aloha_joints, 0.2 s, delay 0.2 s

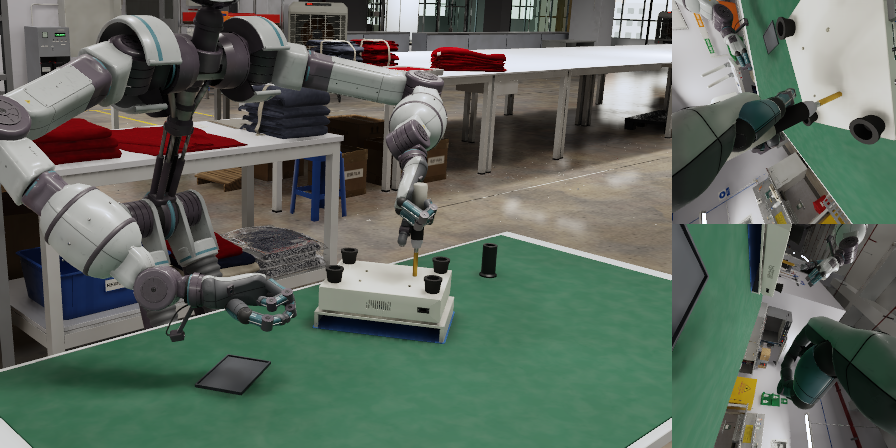R joints 82 70 -101 92 -122 -36 124, 762 -386 144, 97 5 -22, 1 97 25, 0, tips 24 50 133, 28 65 134, 9 54 85. L joints 95 51 -91 112 40 -33 -41, 773 94 238, 88 5 -48, 10 96 28, 0, tips 84 -118 98, 31 -48 98, 7 -50 89. Torso joints 502. Base. Camera 1757 -1418 715, -63 73 -26, 75 66 3
[1.652, 0.885, -1.580, 1.962, 0.698, -0.578, -0.713, 0.00, 0.084, -0.118, 0.098, 0.031, -0.048, 0.098, 0.007, -0.050, 0.089, 1.433, 1.218, -1.756, 1.610, -2.124, -0.628, 2.170, 0.00, 0.024, 0.050, 0.133, 0.028, 0.065, 0.134, 0.009, 0.054, 0.085, 0.502, 0.000, 0.000, 0.000]

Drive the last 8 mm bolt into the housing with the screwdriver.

[1.641, 0.885, -1.574, 1.962, 0.674, -0.575, -0.706, 0.00, 0.083, -0.118, 0.098, 0.032, -0.049, 0.091, 0.008, -0.052, 0.082, 1.434, 1.217, -1.756, 1.610, -2.125, -0.628, 2.171, 0.00, 0.024, 0.050, 0.132, 0.028, 0.064, 0.134, 0.009, 0.054, 0.085, 0.501, 0.000, 0.000, 0.000]
